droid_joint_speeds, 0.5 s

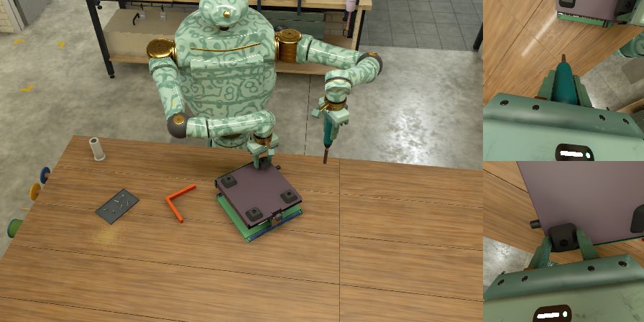R joints 79 -5 -91 89 -144 110 33, 368 109 124, 0 1 -100, 44 -90 -1, 49. L joints 96 62 -68 107 149 -140 31, 450 328 330, 0 0 -100, -94 -35 0, 32. Torso joints 318. Base. Camera 1527 -38 1385, -68 4 -73, 9 100 -3

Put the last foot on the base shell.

[0.02, 0.00, -0.08, -0.01, 0.05, -0.08, 0.05, 0.61, 0.01, 0.00, 0.00, 0.00, 0.01, 0.00, 0.00, 0.81, -0.002, 0.000, 0.000, 0.000]
